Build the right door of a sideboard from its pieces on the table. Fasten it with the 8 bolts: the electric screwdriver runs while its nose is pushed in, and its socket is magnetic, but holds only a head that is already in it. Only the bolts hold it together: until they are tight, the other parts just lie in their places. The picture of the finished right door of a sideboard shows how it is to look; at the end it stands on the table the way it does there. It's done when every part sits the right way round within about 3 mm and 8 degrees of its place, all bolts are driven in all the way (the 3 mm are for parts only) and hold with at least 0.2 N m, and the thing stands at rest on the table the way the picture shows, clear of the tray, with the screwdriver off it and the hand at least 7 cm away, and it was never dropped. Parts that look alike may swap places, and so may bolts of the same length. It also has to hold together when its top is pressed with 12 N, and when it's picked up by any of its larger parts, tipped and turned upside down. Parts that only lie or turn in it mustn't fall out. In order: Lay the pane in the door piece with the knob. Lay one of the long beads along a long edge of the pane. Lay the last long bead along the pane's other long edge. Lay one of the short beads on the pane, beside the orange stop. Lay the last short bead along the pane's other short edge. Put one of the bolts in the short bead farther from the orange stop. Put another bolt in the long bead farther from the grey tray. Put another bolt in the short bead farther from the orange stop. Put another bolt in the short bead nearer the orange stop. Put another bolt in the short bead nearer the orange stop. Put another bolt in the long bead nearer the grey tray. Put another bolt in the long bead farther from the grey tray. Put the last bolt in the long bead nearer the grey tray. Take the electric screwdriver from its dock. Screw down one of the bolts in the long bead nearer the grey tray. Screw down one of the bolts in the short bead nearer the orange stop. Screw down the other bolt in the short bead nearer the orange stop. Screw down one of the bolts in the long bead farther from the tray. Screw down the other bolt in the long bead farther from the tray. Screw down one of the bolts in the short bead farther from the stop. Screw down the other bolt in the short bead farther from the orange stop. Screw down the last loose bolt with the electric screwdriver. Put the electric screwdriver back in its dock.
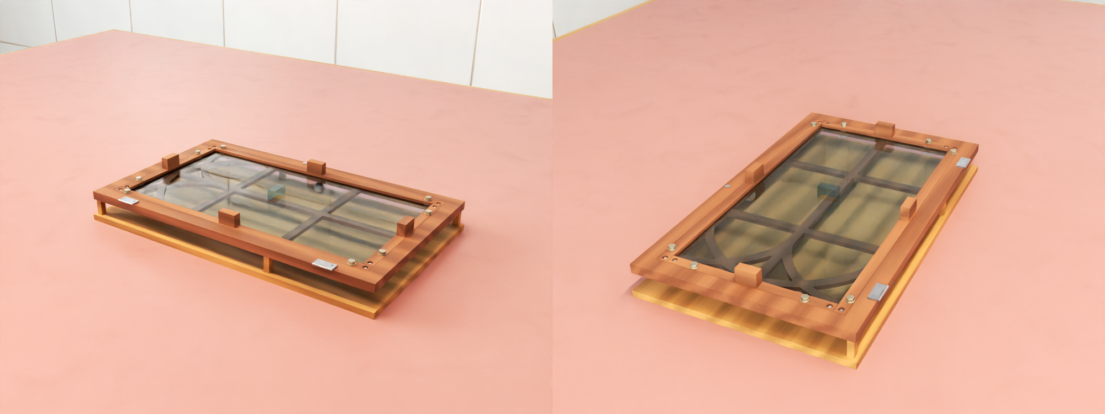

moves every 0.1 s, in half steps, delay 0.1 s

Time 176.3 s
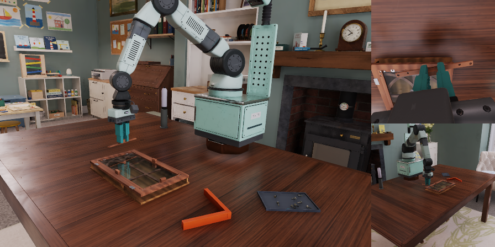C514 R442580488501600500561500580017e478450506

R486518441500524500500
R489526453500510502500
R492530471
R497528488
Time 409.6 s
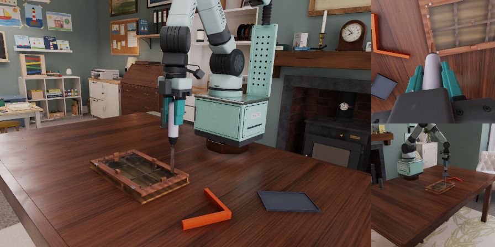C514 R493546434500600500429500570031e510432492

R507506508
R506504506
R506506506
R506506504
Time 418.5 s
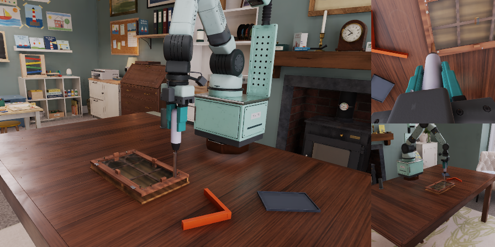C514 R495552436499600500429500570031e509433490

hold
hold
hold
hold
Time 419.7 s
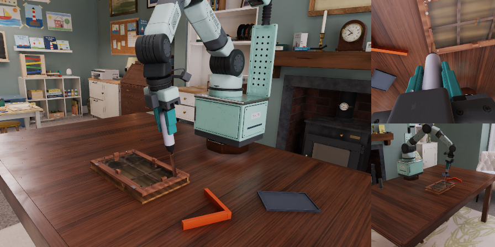C514 R488552429518597519428500570031e498448482

R472506472519500481500
R483490485
R494474494500502500500
R496464496489500511500
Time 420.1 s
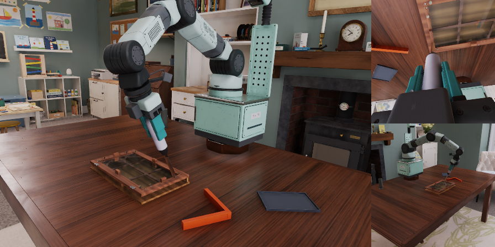C514 R483553423530590530428500570031e493464473

R492464495481500519500
R489468493478500524500
R489478493476500524500e517442535
R489486493476500524500
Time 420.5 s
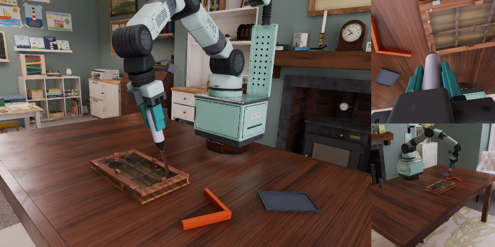C514 R482547422521595522429500570031e497453478

R489490491477500522500
R489494489481500519500
R487500489485500513500
R489506489492500507500
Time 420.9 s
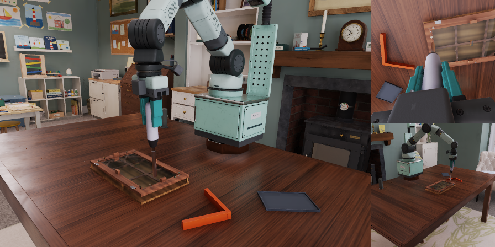C514 R479545420503600504429500570031e500444484

R489510493498500502500
R496506494
hold
hold
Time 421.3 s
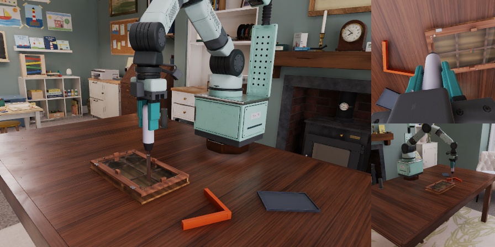C514 R477546418500600500429500570031e500444484

hold
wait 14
R500500502
R502504504
R504506504
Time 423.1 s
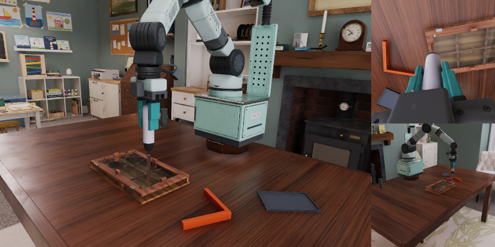C514 R477546418500600500429500570031e500444484

R504508504
R504508504
R502506502
R500504500
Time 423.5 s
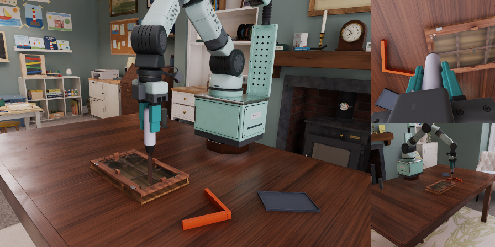C514 R478548419500600500429500570031e500444483

R500504500
R500504500
R502506502
R502508502
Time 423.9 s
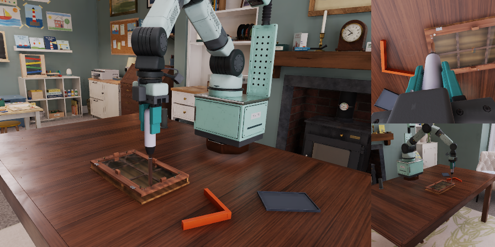C514 R478549419500600500429500570031e500445483

R500508502
R498506502
hold
R500506500
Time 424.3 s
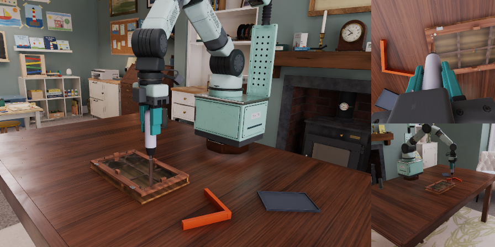C514 R478550419501600500429501570031e500445483

hold
R502506500
R502508502
hold
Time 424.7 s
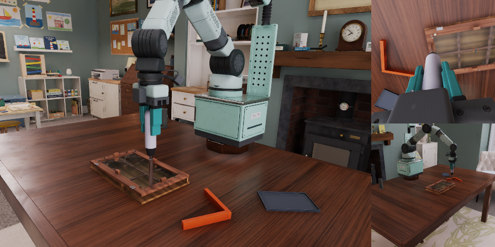C514 R478550419500600500429500570031e500445483

hold
hold
hold
R500508500
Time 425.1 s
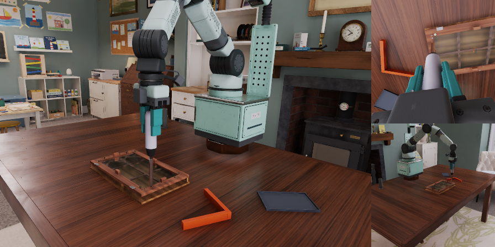C514 R479550419500600500429500570031e500445483

hold
hold
hold
hold
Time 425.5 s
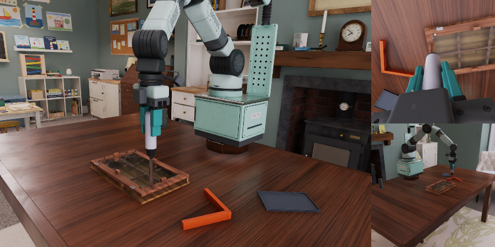C514 R479551419500600500429500570031e500445483

R500508502
hold
hold
hold
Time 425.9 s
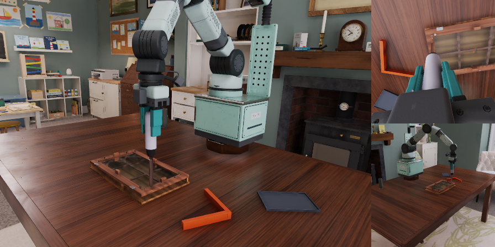C514 R479551419500600500429500570031e500445483

R500508502
hold
hold
hold
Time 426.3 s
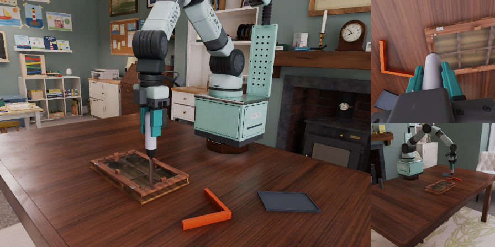C514 R479551419500600500429500570031e500445483

hold
R500508500
hold
hold
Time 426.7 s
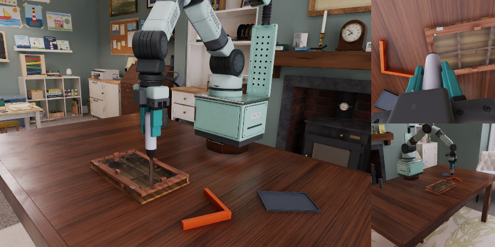C514 R479551419500600500429500570031e500445483

hold
R500508502
hold
R500508502
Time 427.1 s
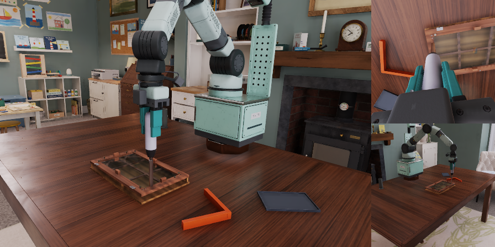C514 R479551419500600500429500570031e500446482

hold
R500508502
hold
hold
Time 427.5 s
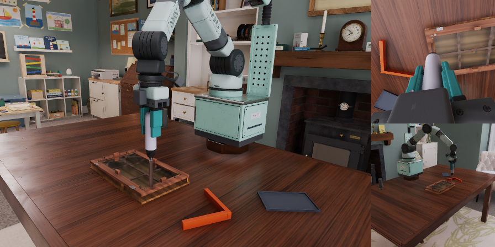C514 R479551419500600500429500570031e500446482

hold
R500508502
hold
hold
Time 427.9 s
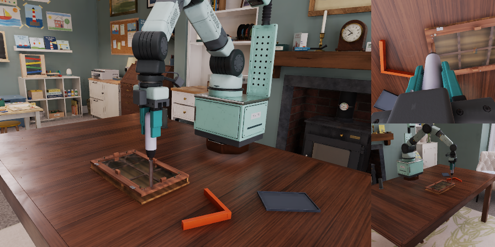C514 R479551419500600500429500570031e500446482

hold
hold
hold
hold
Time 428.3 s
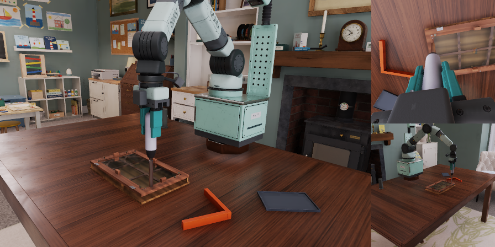C514 R479552419500600500429500570031e500446482

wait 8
R494504500502500496500
R484500499501500490500
R468500498503500480500
R454504497502500470500
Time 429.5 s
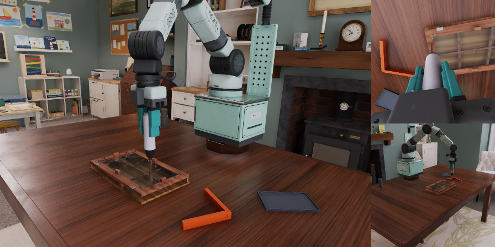C514 R478551419503600500429502570031e498447483

R446510496503502464500
R446512496504500466500
R450512496504500468500
R456512495502500472500
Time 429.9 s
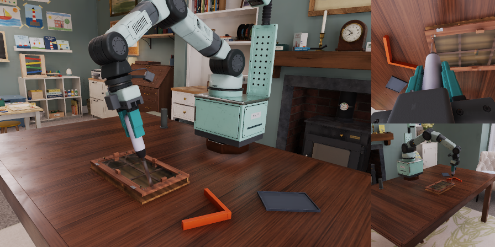C514 R467552418530595503432519570031e484463483

R476498498
R500480498500500502500
R516468497499498518500
R526466496498498528500
